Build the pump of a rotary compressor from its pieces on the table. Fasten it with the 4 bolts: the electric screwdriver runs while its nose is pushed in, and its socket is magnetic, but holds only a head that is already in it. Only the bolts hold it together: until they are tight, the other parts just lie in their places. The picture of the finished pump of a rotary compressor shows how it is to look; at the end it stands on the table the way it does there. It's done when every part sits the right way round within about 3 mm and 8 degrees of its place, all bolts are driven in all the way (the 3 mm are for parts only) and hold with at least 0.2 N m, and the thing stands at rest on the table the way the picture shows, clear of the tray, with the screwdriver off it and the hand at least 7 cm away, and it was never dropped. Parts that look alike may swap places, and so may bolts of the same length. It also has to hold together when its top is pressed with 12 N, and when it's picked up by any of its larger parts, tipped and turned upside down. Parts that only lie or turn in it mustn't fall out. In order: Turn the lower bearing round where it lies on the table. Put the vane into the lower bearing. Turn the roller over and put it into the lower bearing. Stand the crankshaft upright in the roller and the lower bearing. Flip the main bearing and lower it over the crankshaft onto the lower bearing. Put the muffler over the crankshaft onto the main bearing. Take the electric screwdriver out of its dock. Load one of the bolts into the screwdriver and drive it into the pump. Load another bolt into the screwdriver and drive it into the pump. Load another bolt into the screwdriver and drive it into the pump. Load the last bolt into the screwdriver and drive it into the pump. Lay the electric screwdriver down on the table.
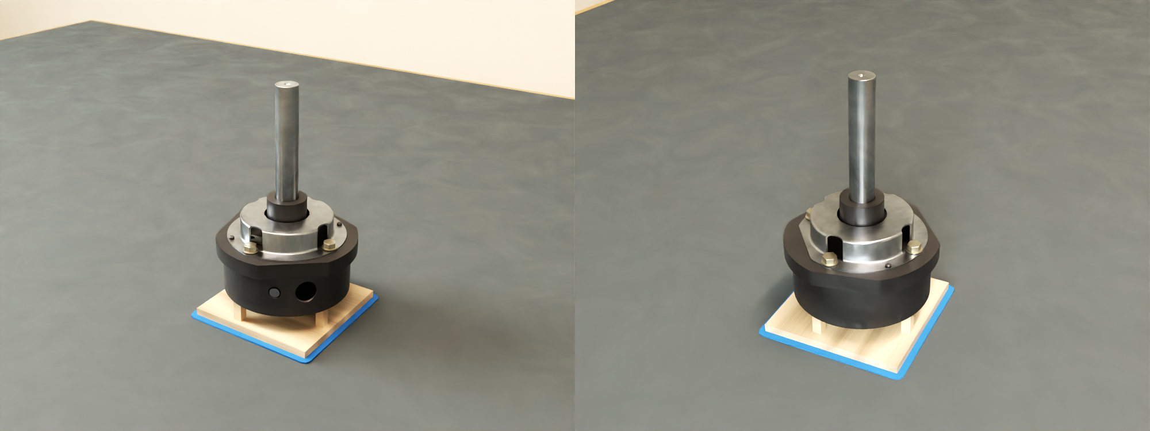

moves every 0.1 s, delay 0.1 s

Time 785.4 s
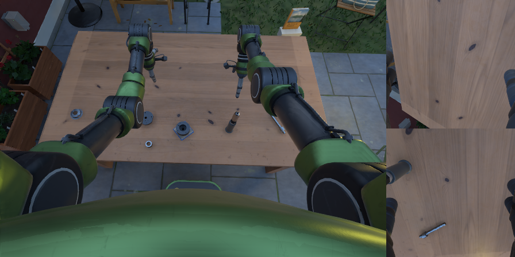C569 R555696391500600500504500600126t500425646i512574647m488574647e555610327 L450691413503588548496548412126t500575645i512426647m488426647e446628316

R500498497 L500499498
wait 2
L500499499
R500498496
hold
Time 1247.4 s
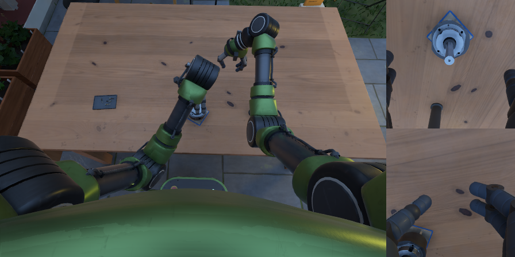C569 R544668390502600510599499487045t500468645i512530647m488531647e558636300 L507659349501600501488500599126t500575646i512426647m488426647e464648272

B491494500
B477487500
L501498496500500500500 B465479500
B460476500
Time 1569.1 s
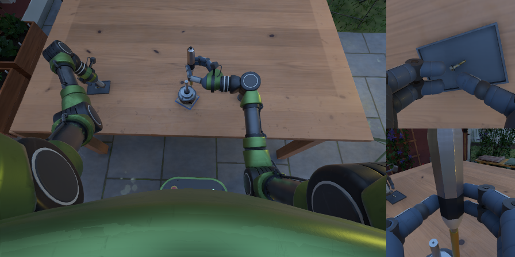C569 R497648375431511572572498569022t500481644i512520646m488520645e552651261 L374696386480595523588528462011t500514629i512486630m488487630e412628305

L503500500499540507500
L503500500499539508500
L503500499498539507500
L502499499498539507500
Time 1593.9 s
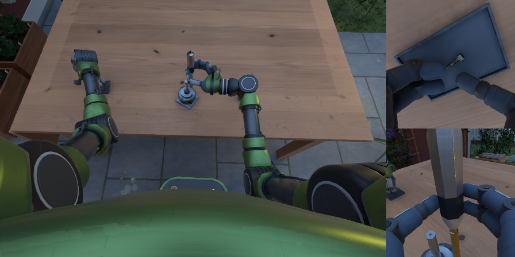C569 R497652375431512572572499569022t500480644i512520646m488520645e552651261 L376702389500600499414500551011t500514629i512486630m488487630e423636299

hold
hold
L501499499
Rt500524489
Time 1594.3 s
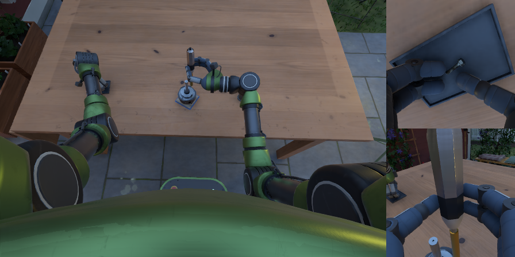C569 R505649376431512572572499569022t500480644i512520646m488520645e560652262 L384704390500600500414500551011t500514629i512486630m488487630e431636300

hold
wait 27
L501500499
L501502499
L501502499
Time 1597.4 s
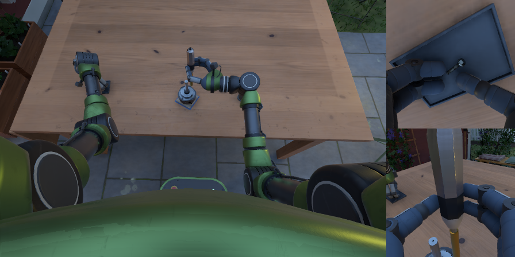C569 R505649376431512572572499569022t500480644i512520646m488520645e560652262 L384704390500600500414500551011t500514629i512486630m488487630e431636300

Rm500480493 L500502499t500499500i500501500m500501500
L501503499t500497499i500502499m500502499
Lt500495497i500504498m500504498
Rm500480492 L501503498t500494497i500505498m500505498
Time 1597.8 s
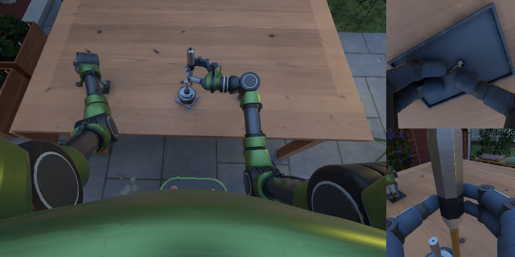C569 R505649376431512572572499569022t500481644i512520646m488520645e560652262 L384705390500600500414500551008t500512628i512487630m488488630e431636301

Lt500497499i500503499m500503499
Lt500497499i500503499m500503499
Lt500498500i500502500
L500501499i500502500m500502500
Lt500498500i500502500m500502500
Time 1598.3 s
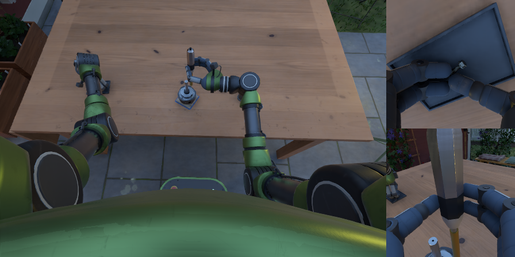C569 R505649376431512572572499569022t500481644i512520646m488520645e560652262 L384706390500600500414500551000t500506625i512493628m488493628e431636301

L501501499
L501502499t500500501i500501501m500501501
Lt500502502i500500502m500500502
Lt500503503i500499502m500499502
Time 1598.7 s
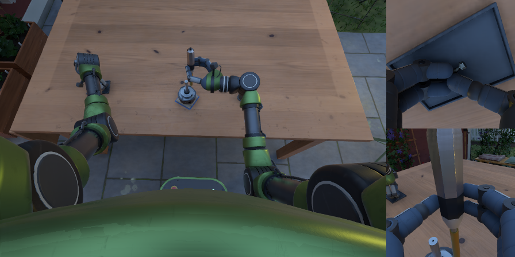C569 R505649376431512572572499569022t500481644i512520646m488520645e560652262 L384706390500600500414500551000t500505625i512494628m488494628e431636301

Lm500498502
Lt500500501i500500501m500500501
hold
L501502498t500501502
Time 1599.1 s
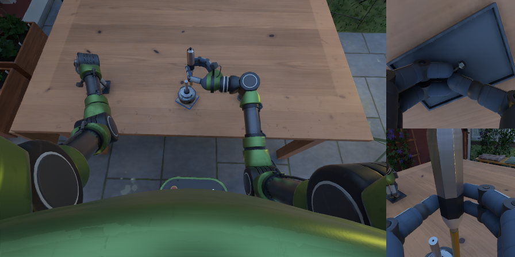C569 R505649376431512572572499569022t500481644i512520646m488520645e560652263 L384705390500600500414500551000t500505626i512494628m488494628e431636301

Lt500500501
hold
Lt500499500i500501500m500501500
Li500502500m500502500
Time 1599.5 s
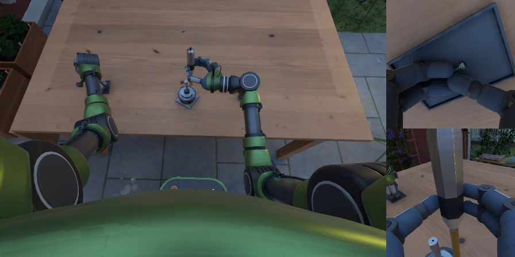C569 R505649376431512572572499569022t500481644i512520646m488520645e560652263 L384705390500600500414500551000t500505626i512494629m488494629e431636301

Lt500498500
Lt500499500i500501500m500501500
L500502499t500501502i500500501m500500501
hold
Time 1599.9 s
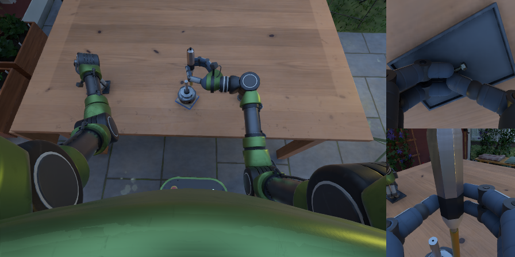C569 R505649376431512572572499569022t500481644i512520646m488520645e560652263 L384705390500600500414500551000t500505626i512494629m488495628e431636301

hold
Lt500500501
Li500501500
hold
hold
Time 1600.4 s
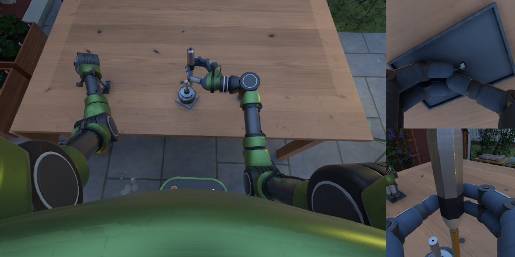C569 R505649376431512572572499569022t500481644i512520646m488520645e560652263 L384705390500600500414500551000t500504627i512494629m488495629e431636301

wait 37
R499497500 L501501499
R496494502501500500500 L501500499
R492488506 L503497499501501501500m500501500
R486481510502501499500 L506492499501502503500
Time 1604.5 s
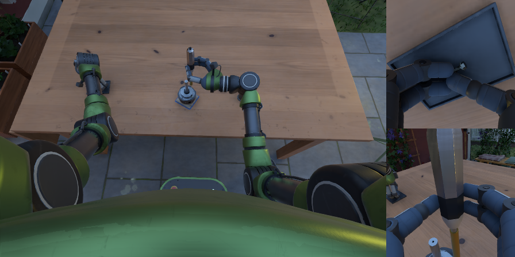C569 R504649376431512572572499569022t500481644i512520646m488520645e560651263 L384705390500600500414500551000t500504627i512494629m488495629e431636301

R479473514503501499500 L513487498503504506500
R471465516504501500500 L522483497504506510500t500499500i500502500
R463459515 L533481493506509515500t500498499i500502499m500502499
R457456512 L544479490508512520500i500503499
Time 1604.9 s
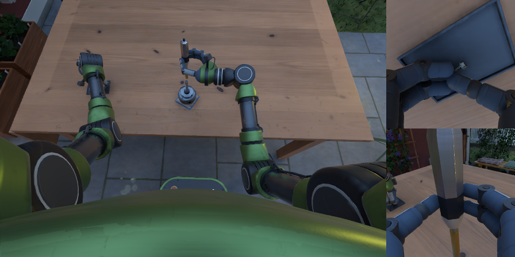C569 R490641380432510573573496569022t500481644i512520646m488520645e550650267 L380702389494600502416494554000t500505627i512494630m488495629e426639296

R455457504 L553478485510514523500t500499500i500501499m500502500
R455459494 L558478482511515524500
R460465485499500501500 L561479480511516524500i500501499
R467471480498500502500 L562479479511516524500i500502499
